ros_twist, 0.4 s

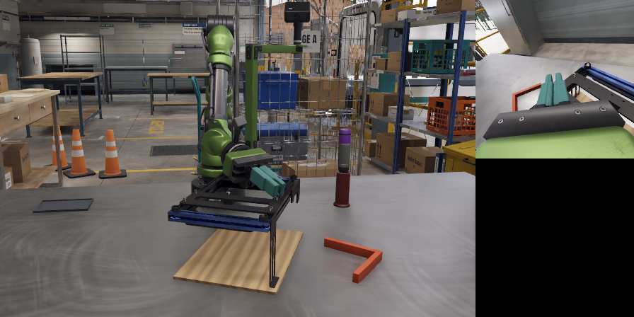R 400 -310 172, 91 -29 -29, -30 -95 0, 6. Camera 859 -1052 431, -58 78 -22, 80 60 0

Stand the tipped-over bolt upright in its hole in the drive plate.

twist: {linear: {x: 0.000, y: 0.000, z: -0.005}, angular: {x: 0.00, y: 0.00, z: 0.00}}
gripper: {position: 0.000}
